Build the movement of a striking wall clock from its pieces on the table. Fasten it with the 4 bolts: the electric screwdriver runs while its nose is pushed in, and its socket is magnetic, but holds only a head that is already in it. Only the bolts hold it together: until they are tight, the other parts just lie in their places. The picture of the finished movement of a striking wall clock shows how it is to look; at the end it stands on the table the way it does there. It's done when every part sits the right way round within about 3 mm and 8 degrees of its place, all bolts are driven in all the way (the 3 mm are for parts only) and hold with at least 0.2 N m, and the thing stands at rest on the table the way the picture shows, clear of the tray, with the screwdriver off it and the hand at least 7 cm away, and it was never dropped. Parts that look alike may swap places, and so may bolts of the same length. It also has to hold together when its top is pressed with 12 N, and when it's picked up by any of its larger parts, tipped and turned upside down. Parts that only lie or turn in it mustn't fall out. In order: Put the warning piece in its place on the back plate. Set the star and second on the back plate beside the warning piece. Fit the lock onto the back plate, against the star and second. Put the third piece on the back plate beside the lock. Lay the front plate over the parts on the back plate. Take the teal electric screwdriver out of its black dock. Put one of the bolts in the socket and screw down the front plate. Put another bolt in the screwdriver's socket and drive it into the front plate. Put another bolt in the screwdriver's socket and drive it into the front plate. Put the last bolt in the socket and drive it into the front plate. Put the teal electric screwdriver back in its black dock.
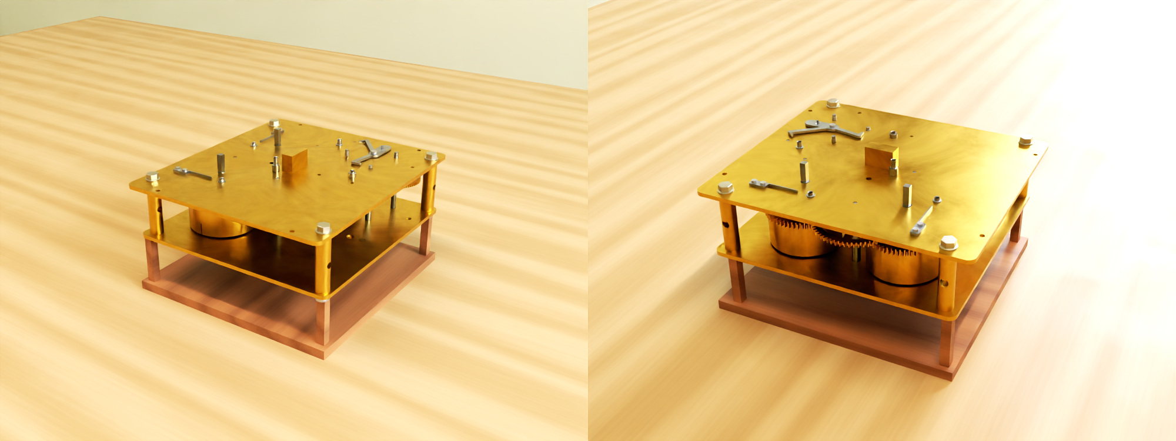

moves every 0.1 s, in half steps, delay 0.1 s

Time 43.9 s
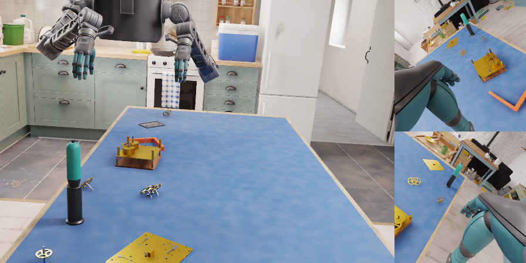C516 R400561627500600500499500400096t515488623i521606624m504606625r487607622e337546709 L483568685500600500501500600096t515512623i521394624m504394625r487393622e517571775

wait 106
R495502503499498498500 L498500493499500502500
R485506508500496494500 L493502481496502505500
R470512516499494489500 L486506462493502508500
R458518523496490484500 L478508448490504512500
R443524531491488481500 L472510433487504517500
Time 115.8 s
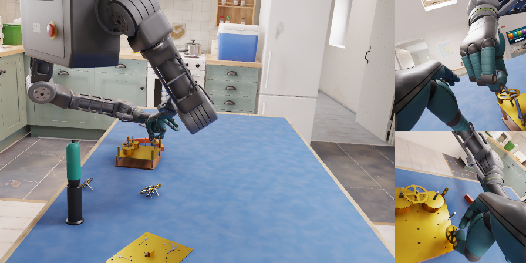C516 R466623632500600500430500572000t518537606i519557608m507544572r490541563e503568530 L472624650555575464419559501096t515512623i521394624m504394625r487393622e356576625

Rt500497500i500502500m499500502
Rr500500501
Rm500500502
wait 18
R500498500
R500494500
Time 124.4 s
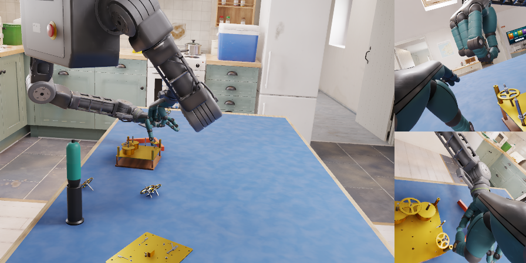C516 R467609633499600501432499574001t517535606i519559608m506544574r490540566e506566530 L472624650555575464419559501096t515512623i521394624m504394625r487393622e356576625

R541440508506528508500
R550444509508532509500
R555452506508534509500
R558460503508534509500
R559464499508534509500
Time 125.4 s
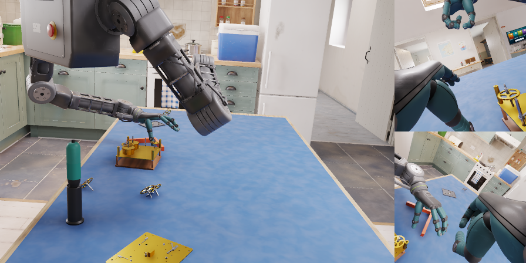C516 R494585634489598518484481597001t517535606i519559608m506544574r490540566e512565515 L472624650555575464419559501096t515512623i521394624m504394625r487393622e356576625

R574476476509536505500
R576480470509536505500
R579484467507534504500
R580486461507534504500
R580488457508534502500
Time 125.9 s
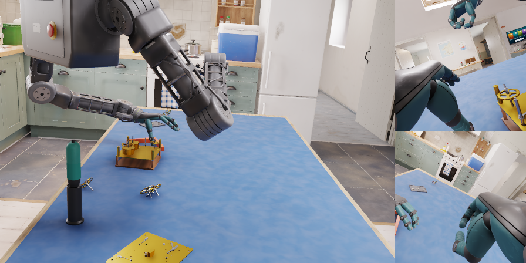C516 R514579627491596527516474595001t517535606i519559608m506544574r490540566e512565504 L472624650555575464419559501096t515512623i521394624m504394625r487393622e356576625

R578490454510536503500
R577494450510536503500
R577496446508534500500
R570498446509532498500
R560500451509530498500
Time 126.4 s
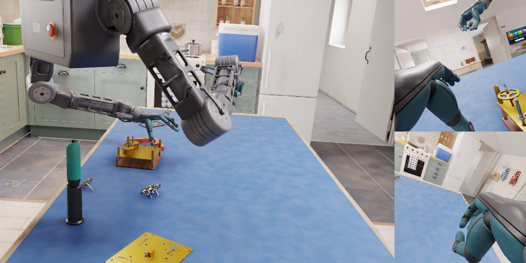C516 R535576615499593537546468583001t517535606i519559608m506544574r490540566e509564491 L472624650555575464419559501096t515512623i521394624m504394625r487393622e356576625

R547502462506522500500
R533502472502516499500
R520500483501510498500
R506500493
hold
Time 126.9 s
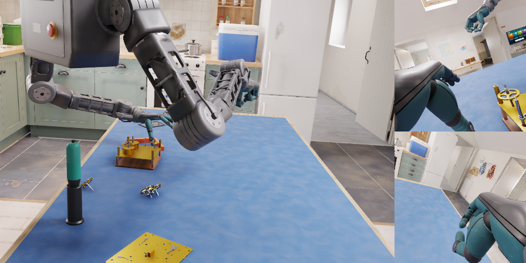C516 R547576606507591541560464571001t517535606i519559608m506544574r490540566e505565484 L472624650555575464419559501096t515512623i521394624m504394625r487393622e356576625

hold
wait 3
L500498500
L501488498
L503474497500502500500
L504456493499504502500
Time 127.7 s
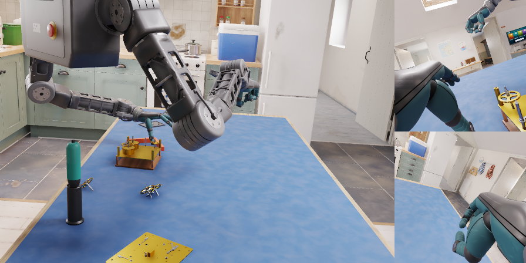C516 R547576606507591541560464571001t517535606i519559608m506544574r490540566e505565484 L473623650555575464419559501096t515512623i521394624m504394625r487393622e356576625

L507436490496508505500
L511420484495512509500e485476550
L516410480493518510500
L519410472492522514500
L522414467491524516500
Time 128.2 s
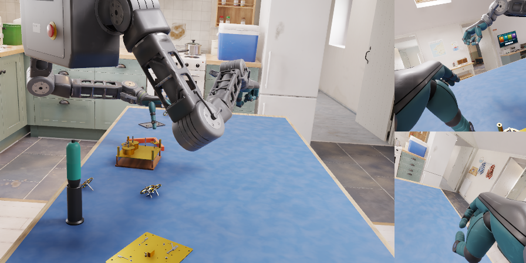C516 R547576606507591541560464571001t517535606i519559608m506544574r490540566e505565484 L475604646545577455416553508096t515512623i521394624m504394625r487393622e353571635

L525422464492526519500
L528428460494528521500
L528436454497528524500
L528444448499528525500
L526456441501526523500
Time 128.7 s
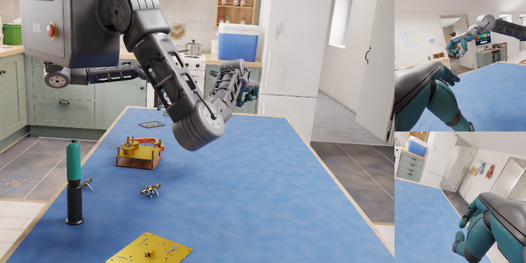C516 R547576606507591541560463571001t517535606i519559608m506544574r490540566e505565484 L481585634517581444411537527096t515512623i521394624m504394625r487393622e364565649

L527466437503526524500
L524478432508524523500
L524488426512522522500
L520506418517520522500
L519522414519518520500
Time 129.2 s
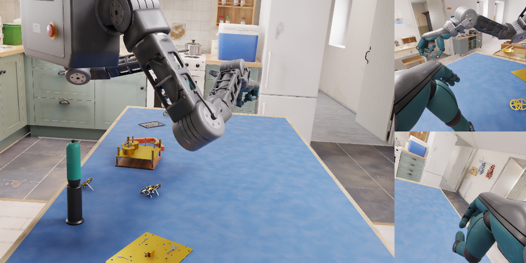C516 R547576606507591540560464571001t517535606i519559608m506544574r490540566e505565484 L486579617487585449414515548096t515512623i521394624m504394625r487393622e384561654

L516536411522514517500
L512546412523510513500
L507556414524506509500
L505562420525504506500
L506566425526502504500
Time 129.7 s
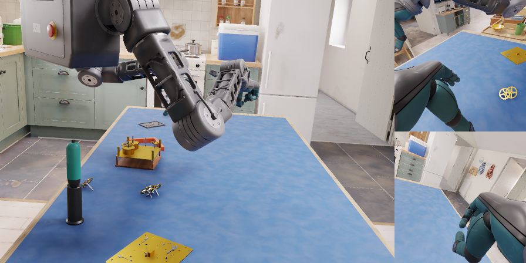C516 R547576606507591540560464571001t517535606i519559608m506544574r490540566e505565484 L489591595470591470418492557096t515512623i521394624m504394625r487393622e399562650

L506568431525500501500
L504574437523498501500
L503578442521496498500
L502576452518496497500
L501568463513498498500
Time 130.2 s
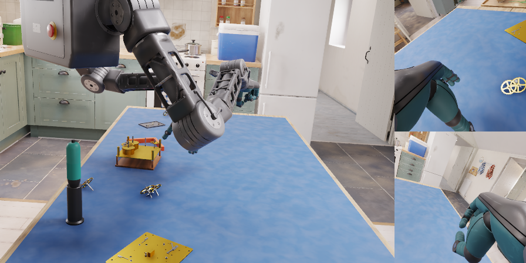C516 R547576606507591540560464571001t517535606i519559608m506544574r490540566e505565484 L490610579469595489418479553096t515512623i521394624m504394625r487393622e406566640

L499552475509498498500
L499534483507498498500
L500516492
hold
hold
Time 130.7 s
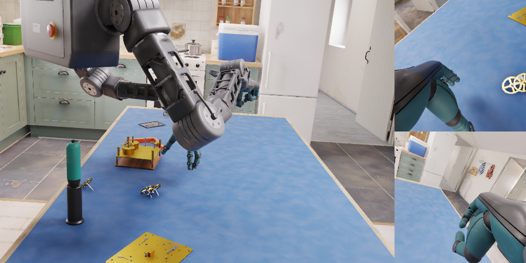C516 R547576606507591541560464571001t517535606i519559608m506544574r490540566e505565484 L490620574470595495417477551096t515512623i521394624m504394625r487393622e407568634

hold
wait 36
L499496502
L499486504
L499474510498498499500
L497464524497492497500
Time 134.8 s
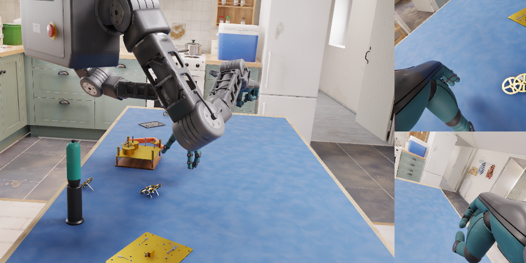C516 R547576606507591541560464571001t517535606i519559608m506544574r490540566e505565484 L490619574471595495417477551096t515512623i521394624m504394625r487393622e407568635

L493456544494486492500
L491454564491480489500
L489456580489476488500
L487462592489472486500
L485466598490470485500
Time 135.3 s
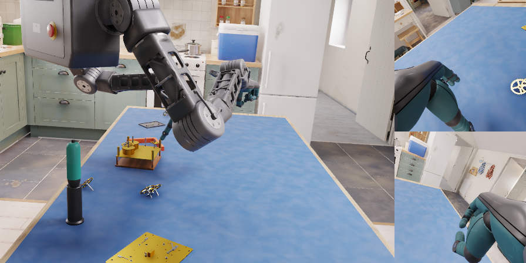C516 R547576606507591541560463571001t517535606i519559608m506544574r490540566e505565484 L489608587479597485409486539096t515512623i521394624m504394625r487393622e396567643

L483468599490468485500e417484542
L484468597492466485500
L484468595494466486500
L485468594494468486500
L485468598496468484500
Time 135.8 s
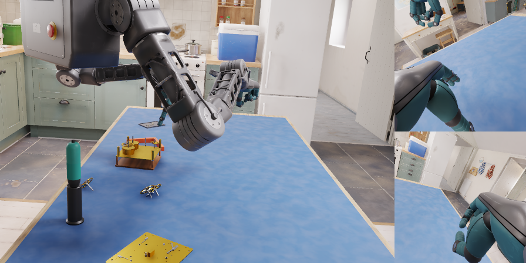C516 R547576606507591541560464571001t517535606i519559608m506544574r490540566e505565484 L485599612499597474401502511096t515512623i521394624m504394625r487393622e375563653

L485468600500466485500
L485466598502466486500
L486466596502468486500
L484466595502468486500
L484468597503466488500
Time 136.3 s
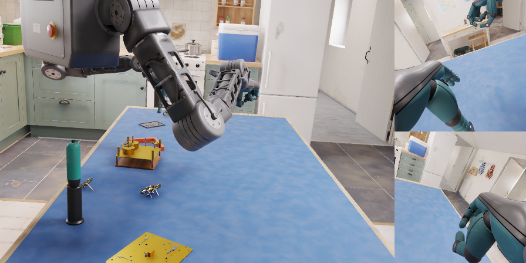C516 R547576606507591541560464571001t517535606i519559608m506544574r490540566e505565484 L482590638520595476403516482096t515512623i521394624m504394625r487393622e359558656

L487468594507468490500
L489468593510468488500
L487466594510468488500
L485468592512470489500
L488472582513474491500
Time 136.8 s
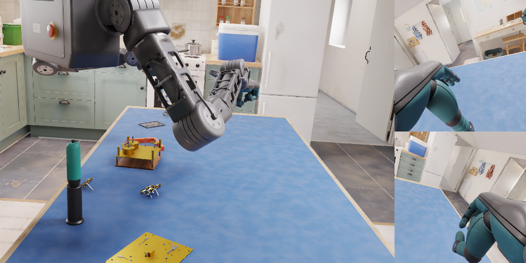C516 R547576606507591541560464571001t517535606i519559608m506544574r490540566e505565484 L479581663535593490415528456096t515512623i521394624m504394625r487393622e350554656

L491478564510478495500
L495484544507484496500
L496490528505492497500
L498496512502496499500
hold
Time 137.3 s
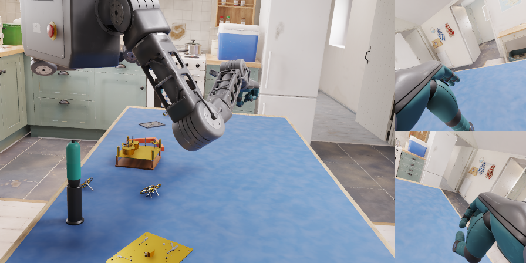C516 R547576606507591541560464571001t517535606i519559608m506544574r490540566e505565484 L477576679541591504425536444096t515512623i521394624m504394625r487393622e349554655

hold
hold
hold
B501501499
B504503495
B508508488
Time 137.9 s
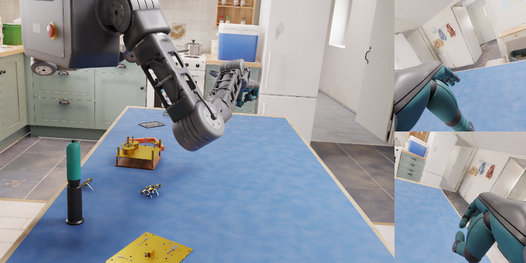C516 R547576606507591540560464571001t517535606i519559608m506544574r490540566e505565485 L477575680541591504425536444096t515512623i521394624m504394625r487393622e350555656

B512513481
B516518475
B520523469
B525528462
B528533457
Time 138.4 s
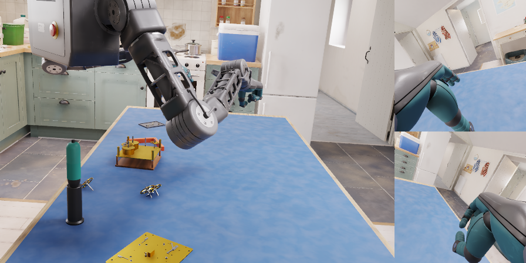C516 R551576606510591540565464567001t517535606i519559608m506544574r490540566e500565488 L487576684541591501422536450096t515512623i521394624m504394625r487393622e357555670

B530539452
B532544447
B533549443
B533554440
B533558437
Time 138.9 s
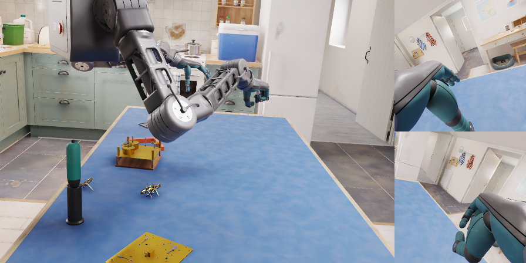C516 R558576606517591538576463554001t517535606i519559608m506544574r490540566e486565500 L509575695541591494414536465096t515512623i521394624m504394625r487393622e379555704

B532563434
B529567432
B526569432
B523570432
R502500499500500500500 B520571432
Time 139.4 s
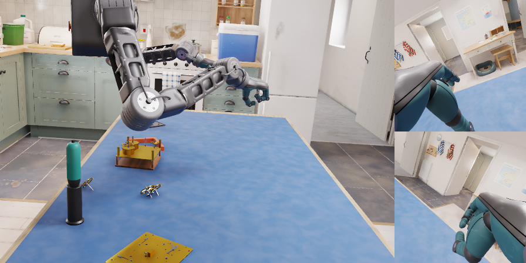C516 R559576608526591532587464534001t517535606i519559608m506544574r490540566e464565521 L532575706538591484408536487096t515512623i521394624m504394625r487393622e409555746

B516571432
R500500500 B512570434
B508568437
B504564440
B501559443
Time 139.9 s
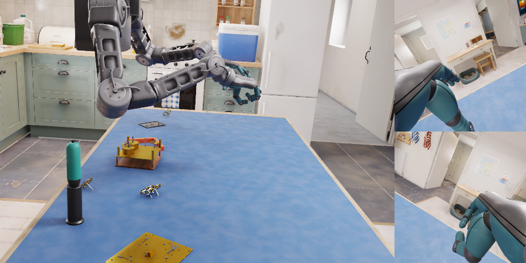C516 R552576611533591525592463512001t517535606i519559608m506544574r490540566e438565550 L550575713533591476407536509096t515512623i521394624m504394625r487393622e440555781

B499554447
B497549452
B496543457
B495536463
B495530469
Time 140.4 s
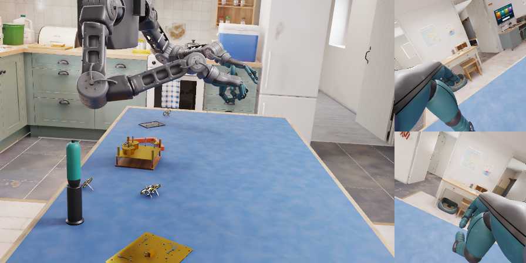C516 R540576614537591519593464494001t517535606i519559608m506544574r490540566e417565575 L558575714528591470411536527096t515512623i521394624m504394625r487393622e462555802

B495524475
B496518481
B497511488
hold
hold
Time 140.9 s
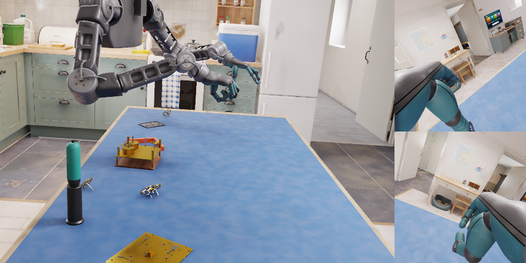C516 R533576615538591515592463486001t517535606i519559608m506544574r490540566e407565587 L559575713525591468413536534096t515512623i521394624m504394625r487393622e472555809

hold
hold
hold
hold
hold
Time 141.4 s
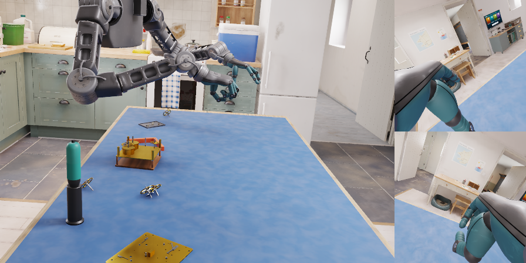C516 R533576615538591515592464486001t517535606i519559608m506544574r490540566e408565587 L559575713525591467413536534096t515512623i521394624m504394625r487393622e472555809

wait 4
Rt500495500i499506500
hold
hold
Rt500498500
hold
hold
hold
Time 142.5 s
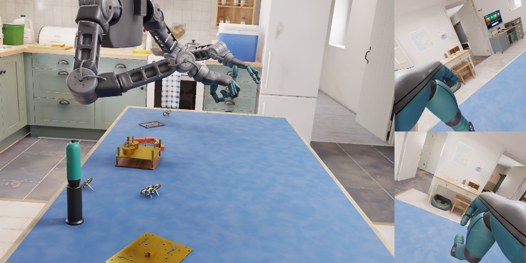C516 R533576615538591515592464486010t517529606i518565608m506544574r490540566e408565587 L559575713525591467413536534096t515512623i521394624m504394625r487393622e472555809

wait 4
Rt501496506i499506507m500500506r500499502
Rt500483515i497520516m499507526r500499518
Rt501469517i500533516m498532545r498515543
Rt500467511i502532508m498556543r497546553
Rt499476503i504517501m499551524r497560537
Rt497488499i504508498m500529506r500548513
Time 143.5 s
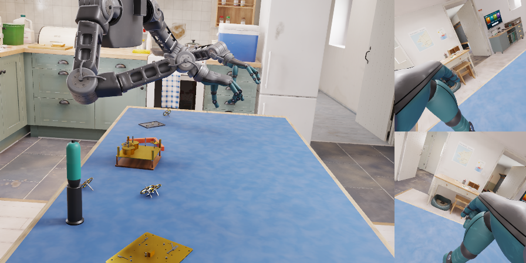C516 R533576615538591515592464486089t518493624i518603625m504592626r487578623e408565587 L559575713525591467413536534096t515512623i521394624m504394625r487393622e472555809

Rt497494498m500515499r501525500
Rr500513498
hold
Rt500499500
Ri501504498r500493501
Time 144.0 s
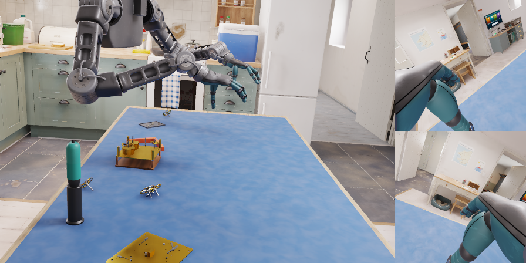C516 R533576615538591515592464486096t515488623i521602625m504606625r487607622e408565587 L559575713525591467413536534096t515512623i521394624m504394625r487393622e472555809

Ri502504499m501500501r500462496
Ri503504499m502500501r502437470
Rm502500500r503445450
Rr503472454
Rr501494475
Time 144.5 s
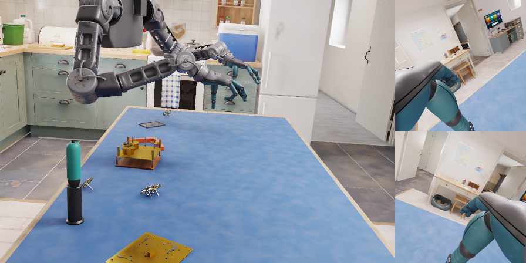C516 R533576615538591515592464486096t515487623i524605624m506606625r490541584e408565587 L559575713525591467413536534096t515512623i521394624m504394625r487393622e472555809

Rr500499492
Rr500500495
Rt500505501i500496501m500495500r500501496
Rt500512501i500488501m500487500
Rt500512501i500487500m500487500
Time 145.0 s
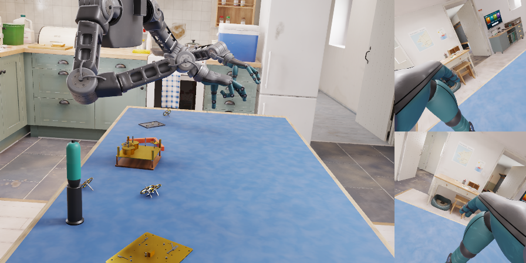C516 R533576615538591515592464486096t515490623i524603625m506604625r490540567e408565587 L559575713525591467413536534096t515512623i521394624m504394625r487393622e472555809

Rt500512500i500489499m500487500
Rt500509500i500489500m500488500
Rt500510500i500487500m500488500
Rt500513500i500487500m500488500
Rt500512500i500488500m500488500
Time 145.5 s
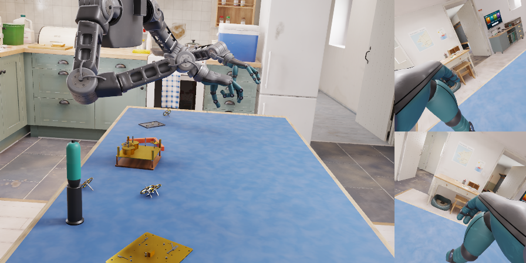C516 R533576615538591515592464486055t515510624i524579625m506581625r490540566e408565587 L559575713525591467413536534096t515512623i521394624m504394625r487393622e472555809

Rt500511500i500488500m500488500
Rt500510500i500489500m500488500
Rt500509500i500488500m500488500
Rt500510500i500495500m500490500
Rt500510500i500495500m500495500
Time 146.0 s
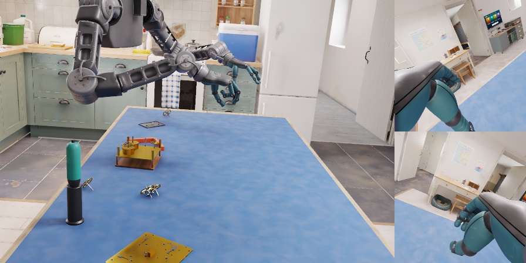C516 R533576615538591515592464486025t515524624i524564625m506564625r490540566e408565587 L559575713525591467413536534096t515512623i521394624m504394625r487393622e472555809

Rt500502499
Rt501513496i499490498m500493497r500500498
Rt502525490i498485495m500486494r500500497
Rt503529488i497484494m499485493r500500497
Rt502518492i498492496m499492496r500500497
